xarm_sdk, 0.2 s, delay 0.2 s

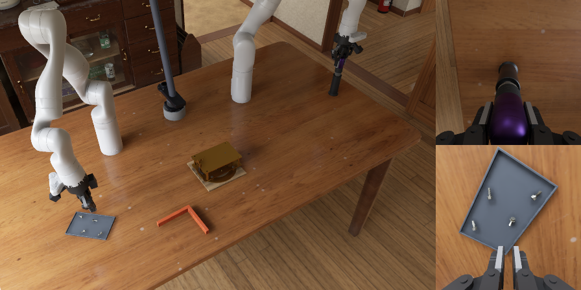R 386 -516 94, 7 14 -99, -98 19 -4, 9. L 269 729 182, 0 0 -100, 0 -100 0, 34. Camera 1343 -610 1194, -61 39 -69, 53 85 0
right.set_servo_cartesian([386.4, -516.1, 94.2, -177.4, 8.6, -100.8])
right.set_gripper_position(86)
left.set_servo_cartesian([269.1, 728.8, 181.8, -179.9, -0.1, 0.0])
left.set_gripper_position(337)

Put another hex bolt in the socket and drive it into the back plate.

right.set_servo_cartesian([387.0, -516.4, 75.4, -180.1, 10.0, -118.9])
right.set_gripper_position(93)
left.set_servo_cartesian([268.8, 728.3, 182.2, -180.1, 0.1, 0.0])
left.set_gripper_position(0)
